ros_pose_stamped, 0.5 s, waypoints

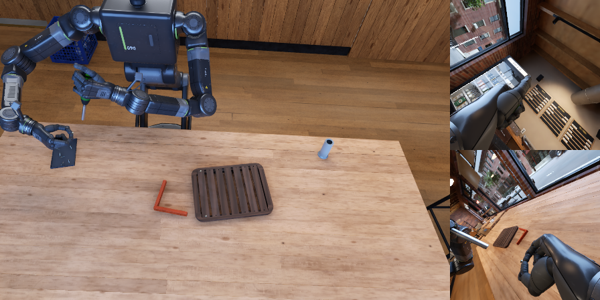R 454 -211 944, -44 85 -29, 90 41 -16, 0, tips 19 40 106, 19 53 107, 6 45 63, -10 43 56, -22 42 51. L 386 -140 1207, -56 -77 31, -81 44 -39, 0, tips 66 -94 79, 21 -39 74, 5 -36 72, -11 -30 67, -28 -40 74. Base. Camera 1212 330 1881, -61 3 -79, -2 100 6
right_pose: {position: {x: 0.4541, y: -0.2108, z: 0.9439}, orientation: {x: -0.472, y: -0.649, z: -0.265, w: 0.535}}
right_gripper: {position: 0.0000}
right_thumb: {thumb_x: 0.0188, thumb_y: 0.0404, thumb_z: 0.1057}
right_index: {index_x: 0.0190, index_y: 0.0531, index_z: 0.1072}
right_middle: {middle_x: 0.0065, middle_y: 0.0450, middle_z: 0.0626}
right_ring: {ring_x: -0.0102, ring_y: 0.0432, ring_z: 0.0560}
right_little: {little_x: -0.0217, little_y: 0.0420, little_z: 0.0507}
left_pose: {position: {x: 0.3864, y: -0.1402, z: 1.2068}, orientation: {x: 0.150, y: -0.569, z: 0.507, w: 0.630}}
left_gripper: {position: 0.0000}
left_thumb: {thumb_x: 0.0663, thumb_y: -0.0940, thumb_z: 0.0792}
left_index: {index_x: 0.0214, index_y: -0.0392, index_z: 0.0741}
left_middle: {middle_x: 0.0051, middle_y: -0.0363, middle_z: 0.0722}
left_ring: {ring_x: -0.0110, ring_y: -0.0304, ring_z: 0.0665}
left_little: {little_x: -0.0280, little_y: -0.0403, little_z: 0.0736}
base: {forward: 0.0000, left: 0.0000, turn_left: 0.000}

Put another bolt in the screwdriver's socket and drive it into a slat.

right_pose: {position: {x: 0.4445, y: -0.1734, z: 0.9793}, orientation: {x: -0.367, y: -0.666, z: -0.274, w: 0.589}}
right_thumb: {thumb_x: 0.0190, thumb_y: 0.0454, thumb_z: 0.1027}
right_index: {index_x: 0.0196, index_y: 0.0484, index_z: 0.1048}
right_middle: {middle_x: 0.0065, middle_y: 0.0443, middle_z: 0.0628}
right_ring: {ring_x: -0.0104, ring_y: 0.0435, ring_z: 0.0559}
right_little: {little_x: -0.0213, little_y: 0.0420, little_z: 0.0507}
left_pose: {position: {x: 0.3863, y: -0.1404, z: 1.2072}, orientation: {x: 0.150, y: -0.571, z: 0.507, w: 0.628}}
left_thumb: {thumb_x: 0.0640, thumb_y: -0.0952, thumb_z: 0.0793}
left_index: {index_x: 0.0220, index_y: -0.0413, index_z: 0.0690}
left_middle: {middle_x: 0.0053, middle_y: -0.0387, middle_z: 0.0658}
left_ring: {ring_x: -0.0113, ring_y: -0.0329, ring_z: 0.0622}
left_little: {little_x: -0.0280, little_y: -0.0401, little_z: 0.0714}
base: {forward: 0.0001, left: 0.0000, turn_left: 0.000}
